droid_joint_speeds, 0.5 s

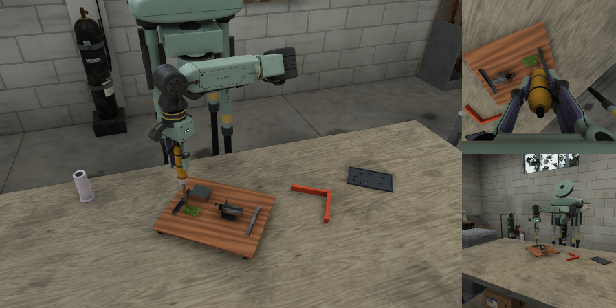R joints -43 110 75 116 64 95 -21, 602 -134 198, -2 1 -100, -83 -56 1, 29. Torso joints 611. Base. Camera 1392 -207 779, -78 22 -58, 28 96 -1

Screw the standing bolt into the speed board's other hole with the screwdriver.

[0.00, -0.01, 0.02, 0.01, 0.02, -0.01, 0.00, 1.00, 0.000, 0.000, 0.000, 0.000]
